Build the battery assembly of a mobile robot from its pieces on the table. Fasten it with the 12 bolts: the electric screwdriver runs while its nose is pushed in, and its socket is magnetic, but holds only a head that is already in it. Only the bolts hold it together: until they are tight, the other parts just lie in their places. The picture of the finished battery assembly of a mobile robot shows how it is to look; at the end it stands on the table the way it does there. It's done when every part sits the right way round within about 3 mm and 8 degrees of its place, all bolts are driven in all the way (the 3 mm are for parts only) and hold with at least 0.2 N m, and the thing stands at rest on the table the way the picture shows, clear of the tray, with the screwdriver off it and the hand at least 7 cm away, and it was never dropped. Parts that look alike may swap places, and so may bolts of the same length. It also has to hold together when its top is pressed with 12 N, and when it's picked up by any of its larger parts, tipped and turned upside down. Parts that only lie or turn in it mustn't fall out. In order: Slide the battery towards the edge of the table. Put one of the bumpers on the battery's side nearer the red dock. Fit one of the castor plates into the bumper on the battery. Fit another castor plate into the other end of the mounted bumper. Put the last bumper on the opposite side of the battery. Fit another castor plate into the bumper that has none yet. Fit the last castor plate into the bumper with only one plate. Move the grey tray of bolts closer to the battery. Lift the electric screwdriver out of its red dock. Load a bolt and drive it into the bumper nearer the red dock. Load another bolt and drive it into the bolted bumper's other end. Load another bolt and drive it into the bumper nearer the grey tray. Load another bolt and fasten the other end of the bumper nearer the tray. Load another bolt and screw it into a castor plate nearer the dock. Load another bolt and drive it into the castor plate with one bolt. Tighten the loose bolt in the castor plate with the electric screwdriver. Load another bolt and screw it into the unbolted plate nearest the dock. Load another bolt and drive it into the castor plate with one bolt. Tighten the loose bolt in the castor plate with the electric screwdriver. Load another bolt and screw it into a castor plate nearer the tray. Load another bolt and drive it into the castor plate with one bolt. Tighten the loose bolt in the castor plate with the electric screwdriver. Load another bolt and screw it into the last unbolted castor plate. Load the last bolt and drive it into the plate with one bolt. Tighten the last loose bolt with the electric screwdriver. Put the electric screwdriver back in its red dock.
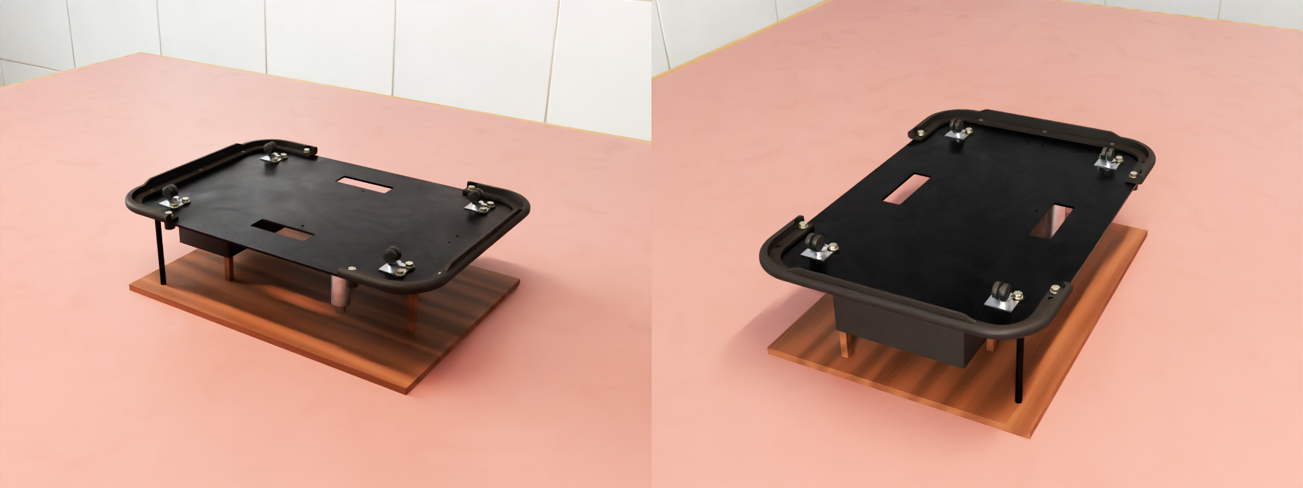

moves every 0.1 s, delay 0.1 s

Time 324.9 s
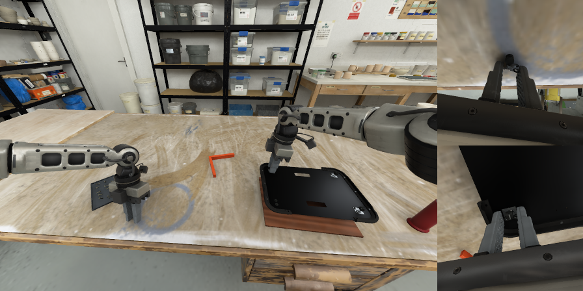C534 R557598354492600501488500401028e582525287 L438617315499593463596490473020e394535287 E514534

R500472498500496500500 L508471500500503500500
R500475497500490499500 L519470499500507500500
R500484496499485497500 L531475498499511500500
R500491495499482497500 L538482497499514500500e522489524
R499496495499481497500 L541486498501515499500
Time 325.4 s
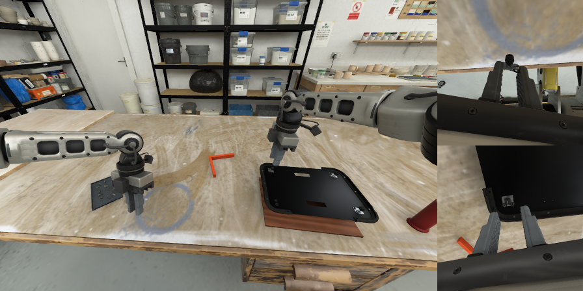C534 R557587353495600499505500400030e582519286 L448604315495593463591490461020e399530293 E514534

R499497495499481497500 L542487498502515498500
R498497495499481497500 L542488499504514495500
R498498495499482497500 L541490500506513493500
R499498495499482497500e498493500 L537491500508511490500
R499497495499482497500 L533493500510509488500
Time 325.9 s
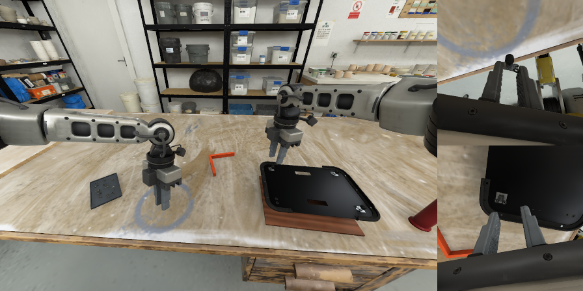C534 R556584350501600497539497408030e581516285 L470596314493596473577488437020e410524302 E514534

R499497495499482497500 L529494501511508487500
R499498495499481497500 L528494501510508487500
R499497496499481497500 L528493501510507486500
R499497496499482497500 L527492501510507486500
R499497496499482497500 L527492501510507487500
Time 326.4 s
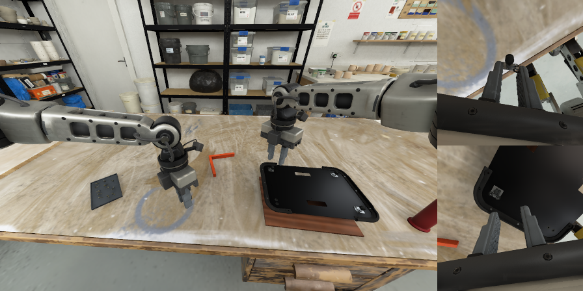C534 R555583347508600497571492430030e581515285 L488593315517598493561484423020e410525302 E514534

R500497496499482497500 L528492501511507487500
R499498496499482498500 L528493501511507487500
R499498496499481498500 L527492501510507487500
R499497496499481497500 L527491501510507487500e501500501
R499497496499482497500 L528491500510508487500
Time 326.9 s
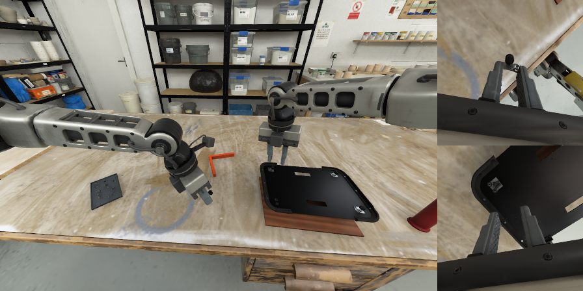C534 R555582345514599499589487456030e582513284 L502589315538592507548487413020e410526302 E514534

R499497496499482497500 L528491500511508487500
R499498496499482497500 L528492500510507486500
R499498496499481497500 L528491500510507486500
R499498496499481497500 L527492499510507487500
R499497496499482497500 L527493499509507486500
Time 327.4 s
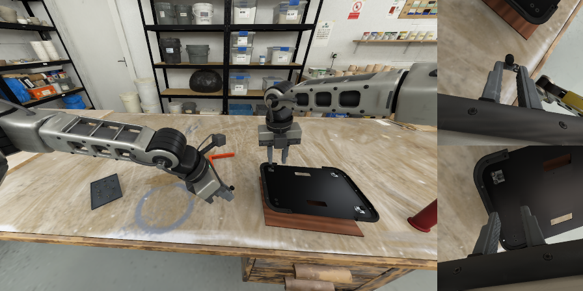C534 R555580343520598504598481494030e583510283 L518584315563576518531496405020e413530305 E514534

R498497496499482497500 L526495499508508485500e504512503
R498497496499482497500e502494497 L521499499506507486500
R499497496499482497500 L515504498504506489500
R499496497499481497500 L509505498503504492500
R499498496499481498500 L503504500
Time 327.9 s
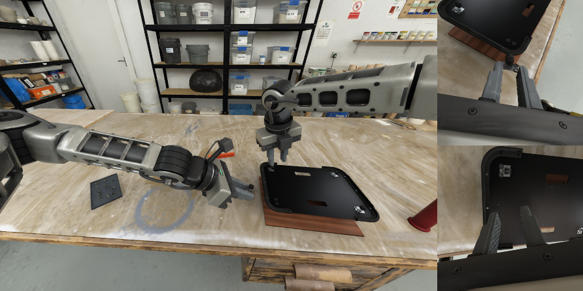C534 R554578341523597510593475528030e585507281 L529584314580558516519500402020e414538306 E514534

R498498496499482498500
R498497496499482497500
R498497497499482497500
R498497497499481497500
R498497496500481498500
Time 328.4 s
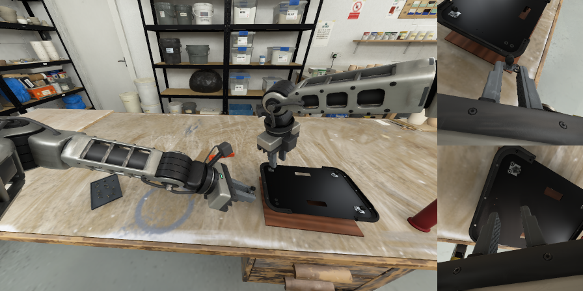C534 R553577339523596516578472556030e588506279 L529584314580557516519501402020e414538305 E514534

R498497496500482499500
R498498497500482499500
R497498498501481500500
R496497497502481501500
R496497496503482502500e513496491
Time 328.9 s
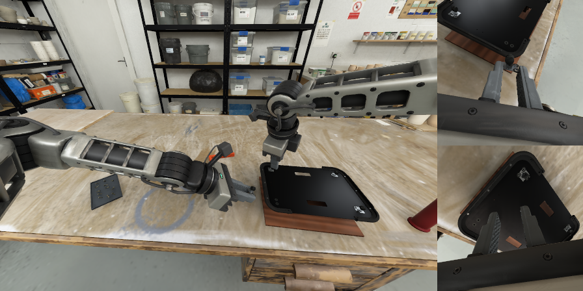C534 R552575337518595524552470580030e594505276 L529584314580557516519501402020e414538305 E514534

R496497496502482502500
R497497497502482502500
R496497497502481502500
R496498496502481502500
R496497496503482502500
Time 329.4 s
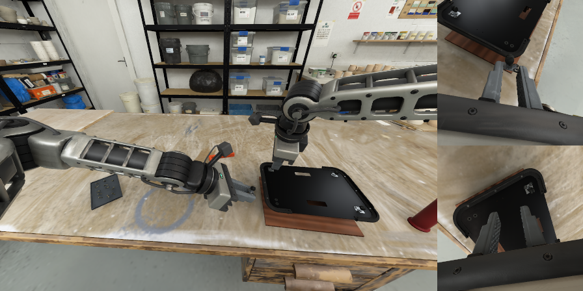C534 R549574335504594533523467592030e601505271 L529584314580557516519501402020e414538305 E514534

R497497496503482502500
R496497496502482502500
R496498496502481502500
R496498496502481502500
R496497495502482502500
